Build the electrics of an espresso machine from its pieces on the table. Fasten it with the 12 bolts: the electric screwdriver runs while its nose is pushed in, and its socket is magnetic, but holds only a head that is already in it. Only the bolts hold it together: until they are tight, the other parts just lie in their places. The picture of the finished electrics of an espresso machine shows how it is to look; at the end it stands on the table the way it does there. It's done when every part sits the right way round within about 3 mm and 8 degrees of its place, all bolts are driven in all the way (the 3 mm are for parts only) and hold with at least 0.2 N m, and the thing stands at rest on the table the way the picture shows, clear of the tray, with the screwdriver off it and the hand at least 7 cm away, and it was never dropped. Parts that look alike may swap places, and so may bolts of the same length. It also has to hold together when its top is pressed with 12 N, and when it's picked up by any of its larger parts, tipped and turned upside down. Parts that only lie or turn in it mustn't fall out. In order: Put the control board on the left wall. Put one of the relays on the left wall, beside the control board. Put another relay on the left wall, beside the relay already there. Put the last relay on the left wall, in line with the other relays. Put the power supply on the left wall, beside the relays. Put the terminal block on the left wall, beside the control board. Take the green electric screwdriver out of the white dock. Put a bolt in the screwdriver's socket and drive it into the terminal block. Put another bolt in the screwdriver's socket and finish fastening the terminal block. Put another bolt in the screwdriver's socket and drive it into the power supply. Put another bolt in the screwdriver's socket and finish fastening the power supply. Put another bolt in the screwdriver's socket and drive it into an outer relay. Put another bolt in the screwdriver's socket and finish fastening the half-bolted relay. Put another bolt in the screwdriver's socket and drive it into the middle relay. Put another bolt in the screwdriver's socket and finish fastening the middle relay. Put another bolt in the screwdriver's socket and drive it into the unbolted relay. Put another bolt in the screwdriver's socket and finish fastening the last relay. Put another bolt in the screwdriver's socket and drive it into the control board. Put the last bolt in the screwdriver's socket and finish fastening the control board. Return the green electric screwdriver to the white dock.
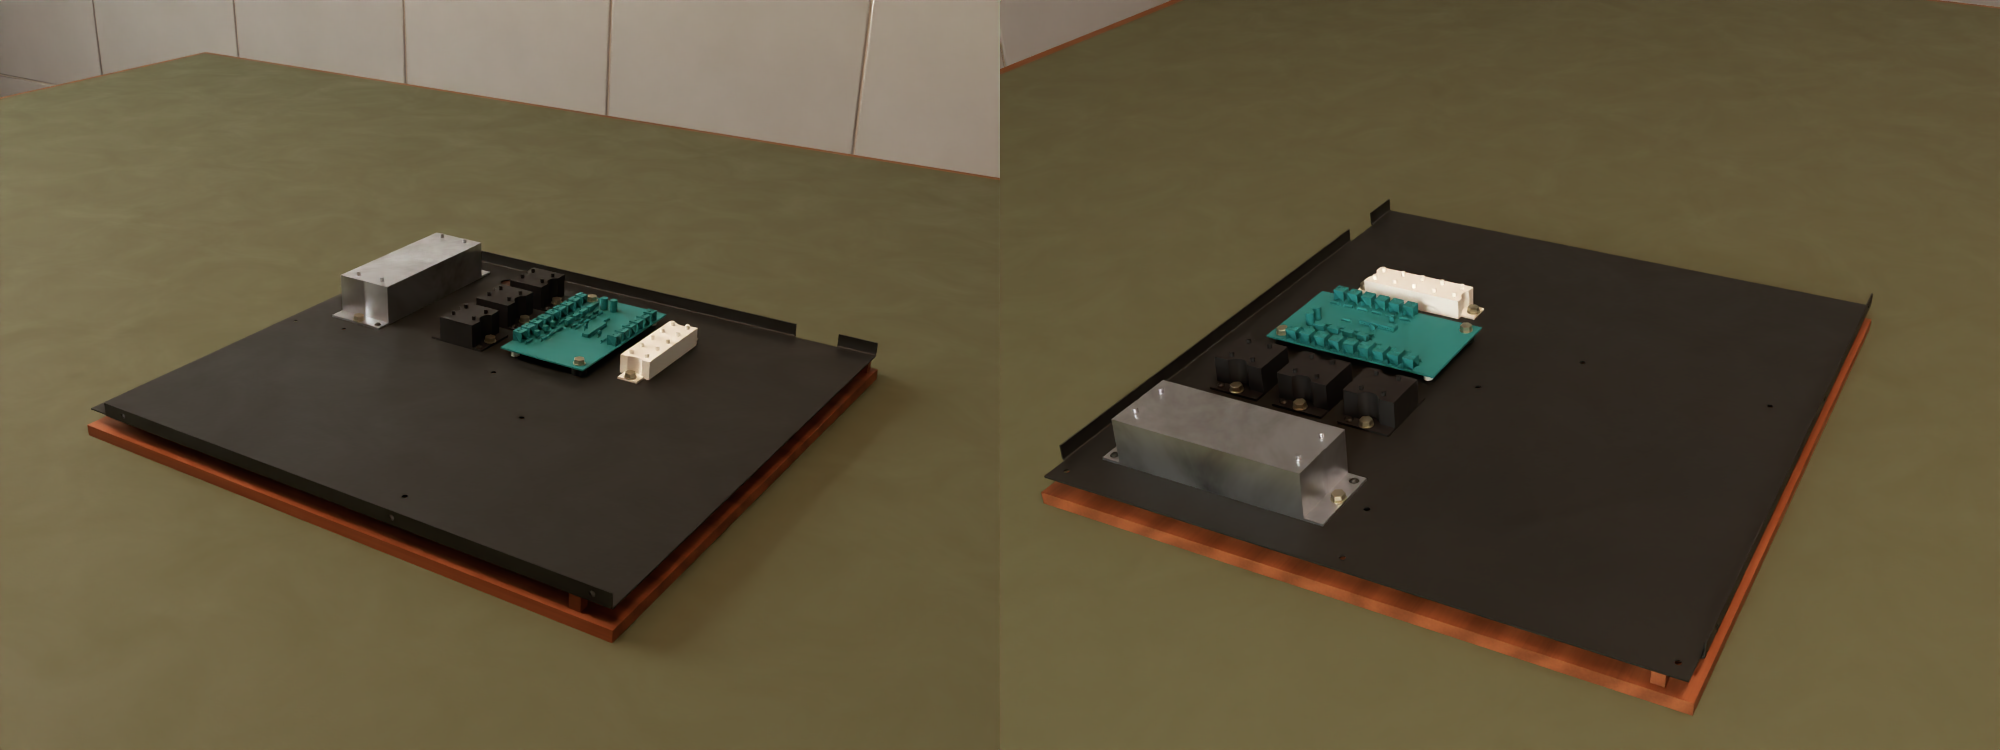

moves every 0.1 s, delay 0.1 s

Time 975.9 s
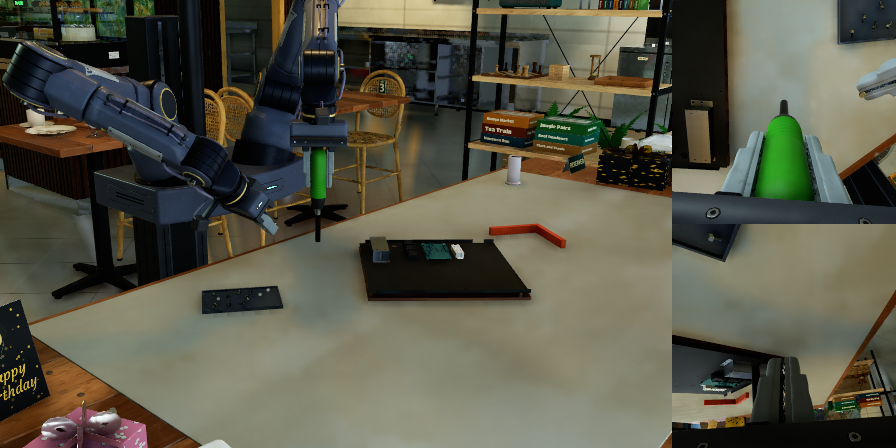C518 R471612588548567556428495569001e373536557 L491590596499600500400499499032e491491664

R531528512513499484500e508582495
R528528512511499487500
R524522511508500490500
R519513512505500494500
R514506511502500497500
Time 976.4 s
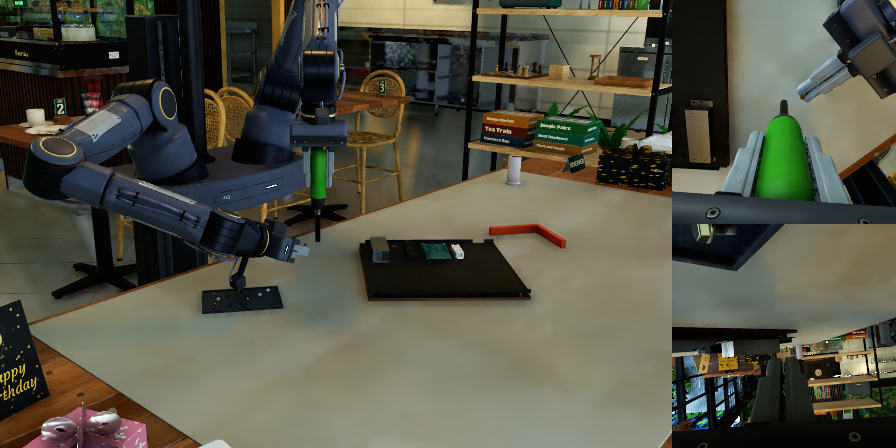C518 R487626595562536570425499566001e379577555 L491590596499600500400499499032e491491664

R508501509
R504499506
hold
hold
hold
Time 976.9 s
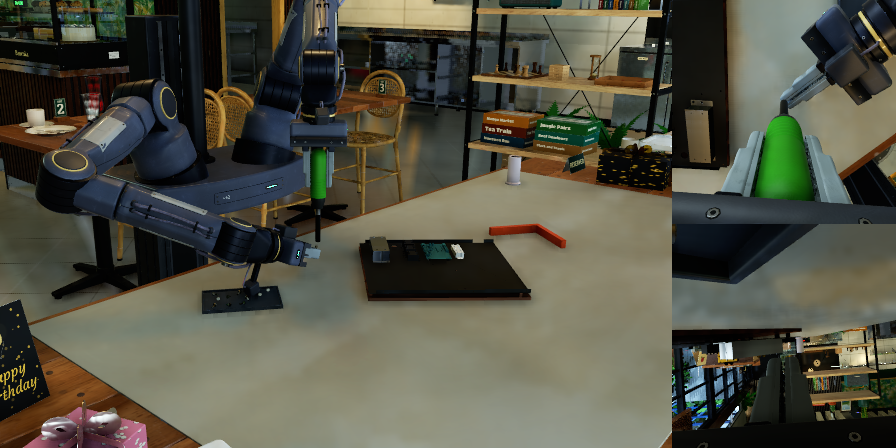C518 R490627597562535570425499566001e381578555 L491590596499600500400499499032e491491664

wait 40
L499500502
L499501504
L498502504
L498502504
L499502503
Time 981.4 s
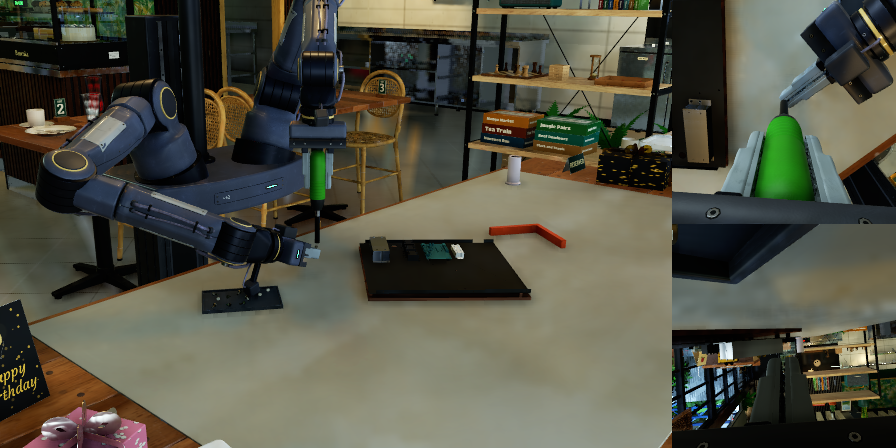C518 R490627597562535570425499566001e381578555 L491592597499600500400499499032e491491664

L500501502
R500499501 L500501502
L499501502
L499501501
L500501501
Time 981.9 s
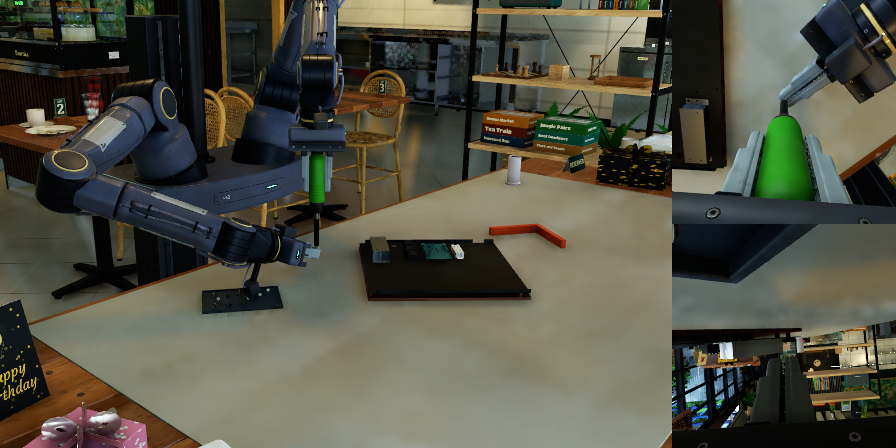C518 R490627597562535570425499566001e381577555 L490593597499600500400499499032e491491663

L500500501500503500500
L500500502500507500500
L500499501499510500500
L500499501499510500500
L500499501500510500500
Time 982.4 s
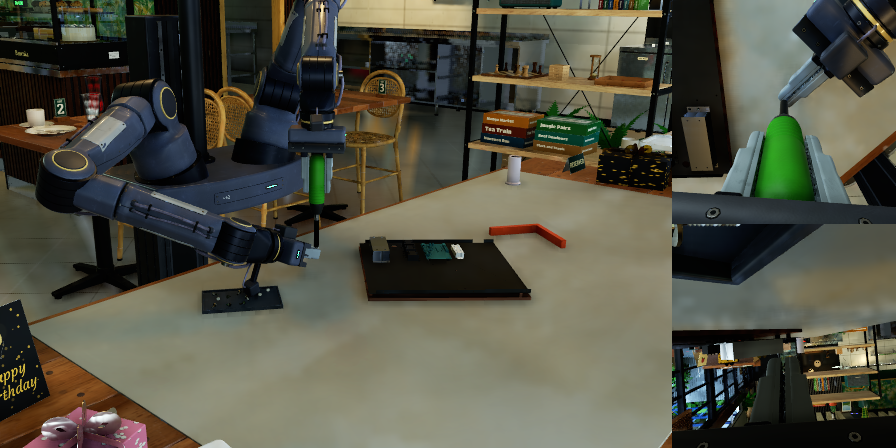C518 R490627597562535570425499566001e381577555 L490594598499600500400499510032e492492664

L500499501500511500500
L500499501499511500500
L500499501499510500500
L500498501499510500500
L500498501499510500500
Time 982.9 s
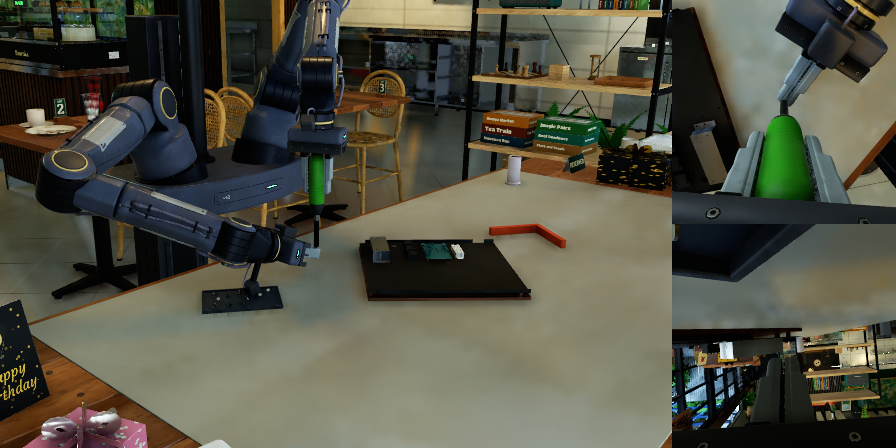C518 R490627597562535570425499566001e381577555 L490594598499600501404499529032e494492664

L500498501499510500500
L500498501499510500500
L500498501500510500500
L500498501500510500500
L500498501499510500500
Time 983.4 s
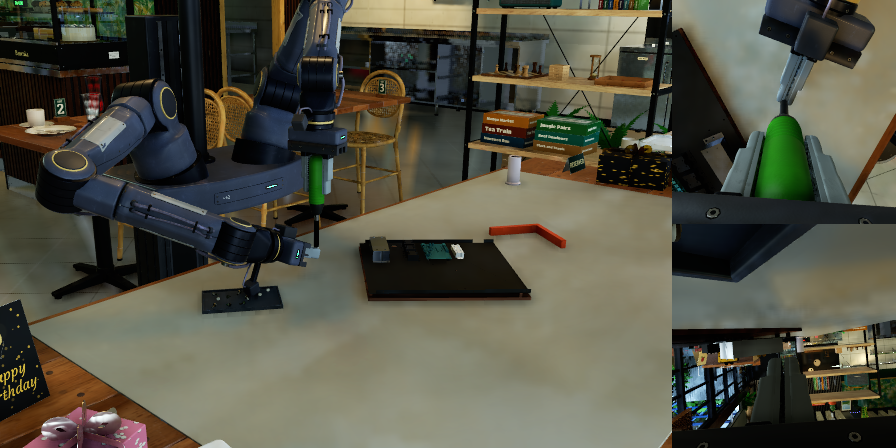C518 R490627597562535570425499566001e381578555 L490594598499600501412499547032e496493664

L500498501499510500500
L500498501499510500500
L500498501499511500500
L500498501500511500500
L500498500500510500500
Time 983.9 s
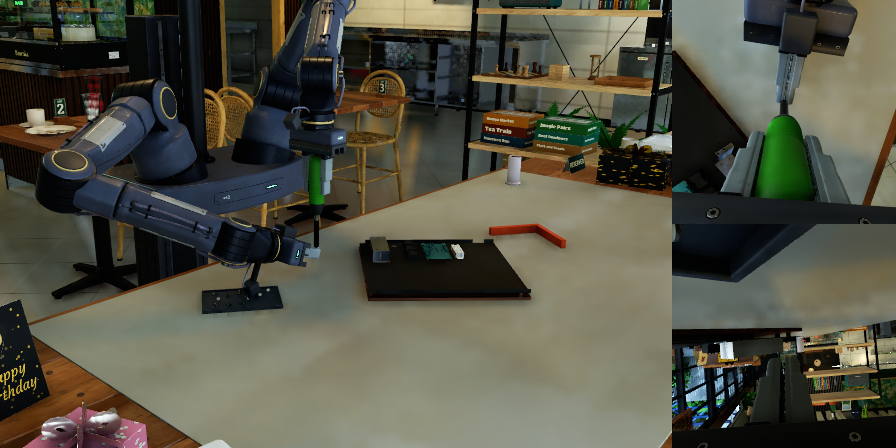C518 R490627597562535570425499566001e381578555 L490594598499600500423499563032e498494664

L500498501499510500500
L500498501499510500500
L500498501499510500500
L500499501500510500500
L500499501499510499500
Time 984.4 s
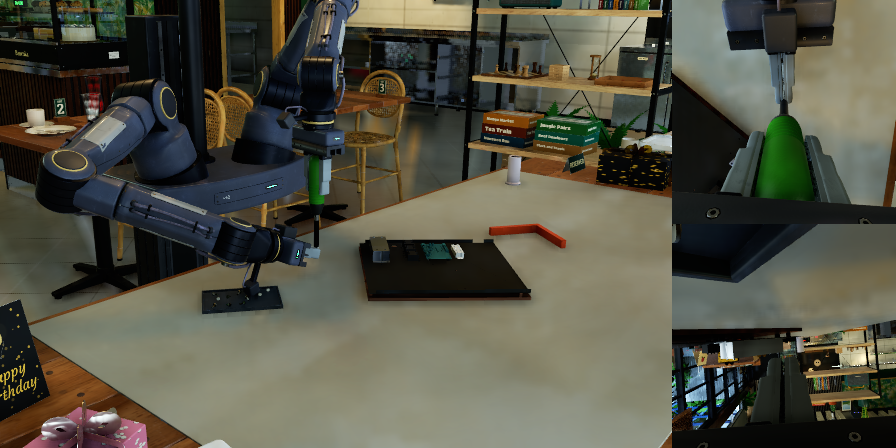C518 R490627597562535570425499566001e381578555 L491594598499600500436499577032e500495665

L500498501499510500500
L501498501499510500500
L501499501499510500500
L500499501499510499500
L500498501500510499500
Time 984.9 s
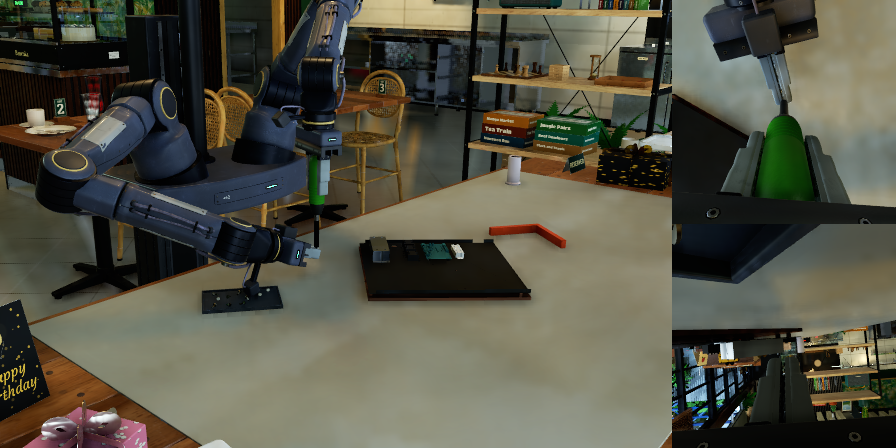C518 R490627597562535570425499567001e381577555 L491594598499600500452499588032e501496665

L500499501500506500500
L500499501499500500500
L500499501499497499500
L500499501499497499500
hold
